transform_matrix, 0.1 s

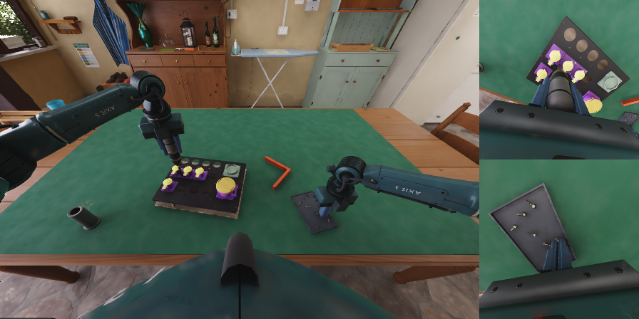R 385 -296 16, -6 -1 -100, 8 -100 1, 2. L 520 226 188, 1 1 -100, 26 -97 0, 35. Base. Head 0 44. Camera 111 0 539, 72 0 -70, 0 -100 0
right matrix: 0.995 0.084 -0.056 0.385 0.084 -0.996 -0.011 -0.296 -0.057 0.006 -0.998 0.016; gripper: 0.002
left matrix: 0.965 0.261 0.008 0.520 0.261 -0.965 0.005 0.226 0.009 -0.003 -1.000 0.188; gripper: 0.035
base: 0.000 0.000 0.000
head: 0.001 0.769

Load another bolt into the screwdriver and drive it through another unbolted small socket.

right gripper: 0.000
left matrix: 0.966 0.260 0.005 0.520 0.260 -0.966 0.002 0.226 0.006 -0.001 -1.000 0.183; gripper: 0.025
